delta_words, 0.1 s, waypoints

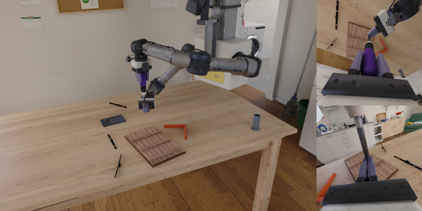R -103 628 1271, -7 -1 -100, -100 0 7, 1. L -105 441 1266, 0 100 0, 79 0 62, 35. Base. Camera 763, -2 43 90, 100 4 0

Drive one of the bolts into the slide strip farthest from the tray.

R right 0 tipaway 0 open 12 L ccw 1 close 33 B500500500
